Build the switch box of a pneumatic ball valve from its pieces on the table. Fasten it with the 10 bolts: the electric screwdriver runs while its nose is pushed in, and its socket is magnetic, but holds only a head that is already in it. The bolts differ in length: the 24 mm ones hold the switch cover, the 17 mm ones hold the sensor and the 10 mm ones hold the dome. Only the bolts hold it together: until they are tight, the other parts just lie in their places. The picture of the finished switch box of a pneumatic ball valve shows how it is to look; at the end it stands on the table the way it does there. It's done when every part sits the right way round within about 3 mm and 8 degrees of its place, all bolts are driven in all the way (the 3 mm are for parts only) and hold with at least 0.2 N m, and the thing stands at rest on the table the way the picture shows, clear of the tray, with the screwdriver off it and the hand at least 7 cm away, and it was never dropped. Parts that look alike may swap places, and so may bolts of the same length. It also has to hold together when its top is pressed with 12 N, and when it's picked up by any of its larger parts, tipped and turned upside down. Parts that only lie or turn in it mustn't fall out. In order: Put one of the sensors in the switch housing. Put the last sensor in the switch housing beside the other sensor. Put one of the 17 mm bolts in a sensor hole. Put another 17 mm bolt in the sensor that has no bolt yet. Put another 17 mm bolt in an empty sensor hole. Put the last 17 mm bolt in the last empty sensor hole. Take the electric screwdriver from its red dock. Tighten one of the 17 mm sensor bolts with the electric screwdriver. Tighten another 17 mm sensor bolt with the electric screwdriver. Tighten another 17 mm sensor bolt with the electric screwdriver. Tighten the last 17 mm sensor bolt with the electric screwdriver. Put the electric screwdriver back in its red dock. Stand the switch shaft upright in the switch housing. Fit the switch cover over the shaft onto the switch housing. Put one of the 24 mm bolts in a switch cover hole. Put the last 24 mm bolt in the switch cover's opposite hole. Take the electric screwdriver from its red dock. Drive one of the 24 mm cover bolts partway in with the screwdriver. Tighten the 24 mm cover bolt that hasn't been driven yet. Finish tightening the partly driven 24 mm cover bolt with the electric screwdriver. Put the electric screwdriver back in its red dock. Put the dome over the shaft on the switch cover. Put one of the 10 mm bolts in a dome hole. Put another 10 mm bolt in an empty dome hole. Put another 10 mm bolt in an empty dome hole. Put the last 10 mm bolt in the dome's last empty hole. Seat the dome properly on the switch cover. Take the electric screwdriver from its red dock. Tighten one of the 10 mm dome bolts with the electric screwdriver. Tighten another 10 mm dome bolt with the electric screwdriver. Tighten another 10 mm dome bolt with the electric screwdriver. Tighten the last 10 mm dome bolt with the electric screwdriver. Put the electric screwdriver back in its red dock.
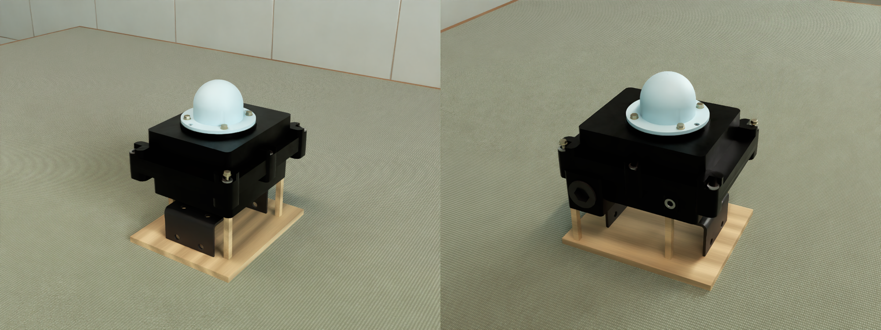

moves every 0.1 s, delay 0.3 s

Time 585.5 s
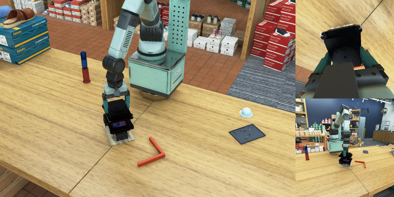C535 R464711525500600500594500535090e494585560

R500499500
hold
hold
hold
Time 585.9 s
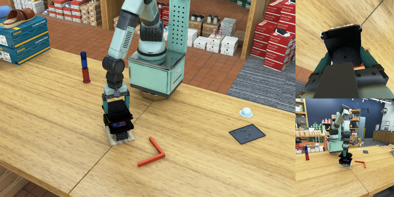C535 R464711525500600500593500535090e494585559

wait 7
R501498500
R501497500
hold
hold
hold
hold
hold
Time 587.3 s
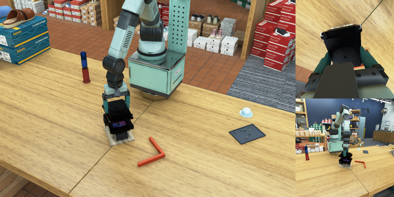C535 R464711525500600500594500535090e494585560

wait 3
R500500500
hold
R500501500
hold
R500499500
hold
hold
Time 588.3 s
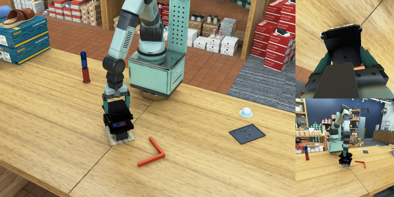C535 R464711525500600500593500535090e494585559

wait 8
R500498500
hold
R499497499
R498498499
hold
hold
hold
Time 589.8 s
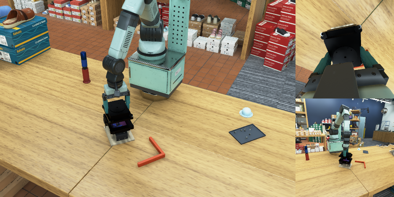C535 R464711524500600500594500535090e494585559

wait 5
R500500500
hold
R500501500
hold
R500499500
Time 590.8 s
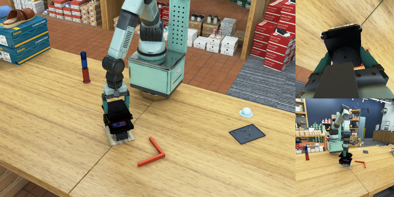C535 R464711524500600500593500535090e494585559

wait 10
R500498500
R500497500
R500497501
R501498501
hold
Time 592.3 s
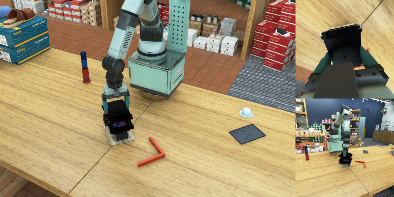C535 R464711524500600500594500535090e494585559

hold
R500499501
hold
hold
hold
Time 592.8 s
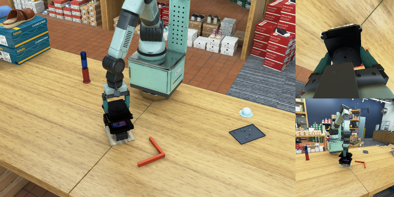C535 R464711525500600500593500535090e494585560

hold
R500500500
R500501500
R500501500
R500501500
hold
R500499500
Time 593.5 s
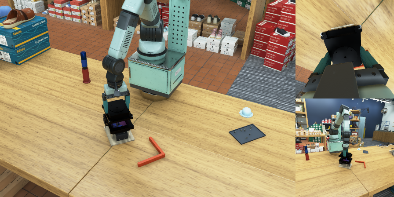C535 R464711525500600500593500535090e494585559

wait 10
R500498501
R500497501
R500497499
R500498498
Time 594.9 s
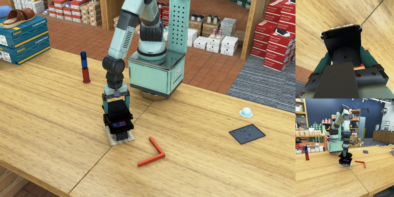C535 R464711525500600500594500535090e494585559

hold
R501499499
hold
R500499500
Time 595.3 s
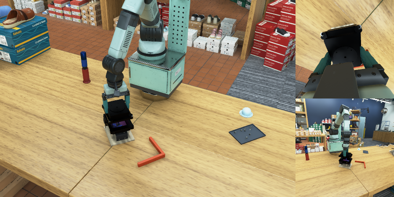C535 R464711524500600500594500535090e494585560

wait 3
R500500500
hold
R500501500
hold
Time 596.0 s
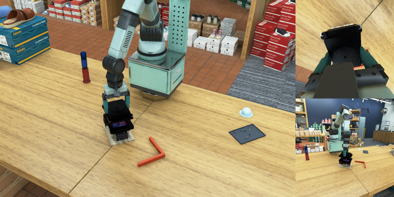C535 R464711524500600500593500535090e494585559

R500501499
R500501499
R500502500
R500503500
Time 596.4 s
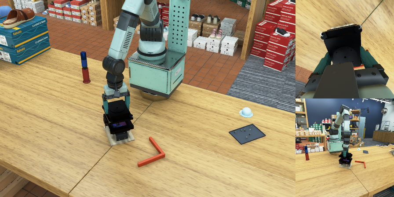C535 R464712524500600500594500535090e494585559

R500504501
R500504501
R500504501
R500505500
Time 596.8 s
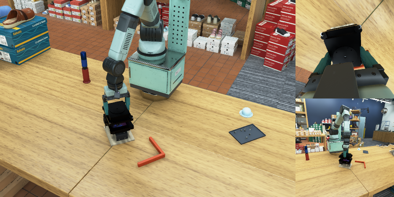C535 R464713524500600500593500536090e494586558

R500505500
R500504500
R500503500
R500504500
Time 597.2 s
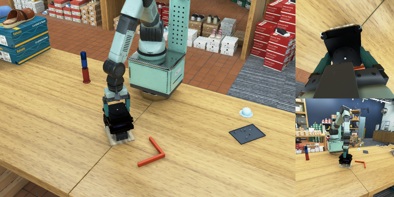C535 R464716524500600500594500535090e493588557

R500504500
R500504500
R500505500
R500505500
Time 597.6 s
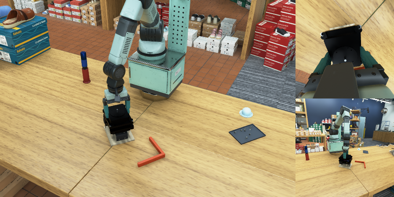C535 R464718524500600500594500535090e492589556

R500505500
R500503500
hold
hold
